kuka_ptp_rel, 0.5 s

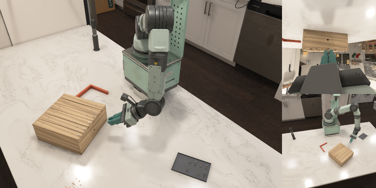R joints -59 57 -4 110 -67 58 -28, 375 195 123, 57 -62 -54, 65 74 -16, 6. Camera 762 914 913, -48 -62 -62, -79 61 0

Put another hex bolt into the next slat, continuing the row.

PTP_REL {A1 -1.61, A2 5.12, A3 -7.14, A4 2.55, A5 1.23, A6 6.40, A7 14.64}
GRIP(0.0)
